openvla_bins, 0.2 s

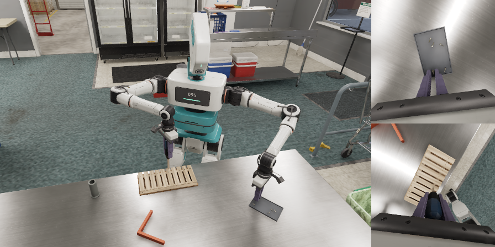R -94 164 1336, -2 84 55, -55 -47 69, 30. L 373 385 1279, -2 83 55, -66 40 -64, 13. Base. Camera 1035, 3 -83 -55

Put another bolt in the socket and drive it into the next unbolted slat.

128 128 128 128 128 128 0 128 131 130 128 129 129 26 128 128 128
